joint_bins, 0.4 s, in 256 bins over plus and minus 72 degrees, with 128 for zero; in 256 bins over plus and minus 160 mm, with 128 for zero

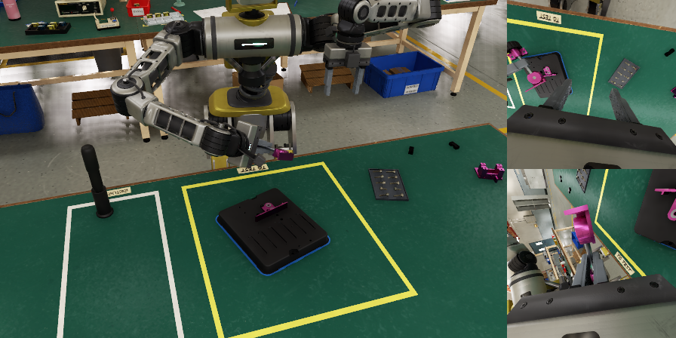R joints 80 28 -89 81 -39 78 -5, 387 4 180, -57 64 -51, 41 -31 -86, 8. L joints 130 60 -102 124 -62 95 -110, 328 215 312, 5 -4 -100, -9 99 -5, 70. Torso joints 372. Base. Camera 1365 -127 841, -80 8 -60, 10 99 0

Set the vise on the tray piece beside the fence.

128 128 128 128 128 128 128 0 119 115 127 137 109 98 175 53 128 128 128 128
